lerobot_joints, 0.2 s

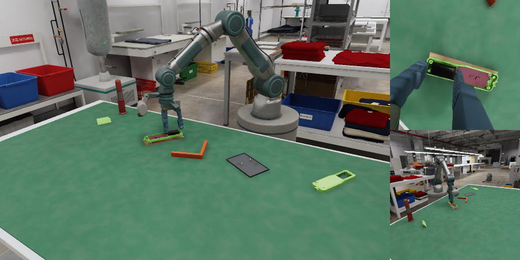R joints 34 33 94 0 50 94, 520 -325 48, 3 -2 -100, 79 -61 3, 57. Torso joints 14. Base. Camera 1449 383 588, -78 -47 -43, -50 86 -2
{"j1.pos": 33.5, "j2.pos": 33.5, "j3.pos": 94.4, "j4.pos": 0.0, "j5.pos": 50.0, "j6.pos": 94.1, "grip.pos": 63, "t1.pos": 14.4, "forward.pos": 0.0, "left.pos": 0.0, "turn_left.pos": 0.0}

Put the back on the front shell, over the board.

{"j1.pos": 33.6, "j2.pos": 32.2, "j3.pos": 93.4, "j4.pos": 0.0, "j5.pos": 52.5, "j6.pos": 94.1, "grip.pos": 63, "t1.pos": 14.4, "forward.pos": 0.0, "left.pos": 0.0, "turn_left.pos": 0.0}
